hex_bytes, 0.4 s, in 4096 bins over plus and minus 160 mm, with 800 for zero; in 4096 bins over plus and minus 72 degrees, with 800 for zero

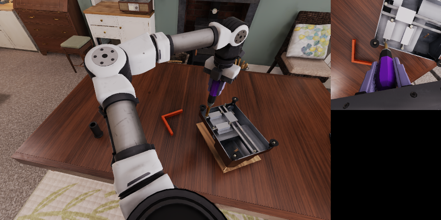R 197 403 470, 1 100 1, 74 1 -67, 29. Base. Head 11 48. Camera 693, 0 74 67, 100 0 0

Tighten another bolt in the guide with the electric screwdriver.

5B6A297E07FB8B57FFD85800800800800800
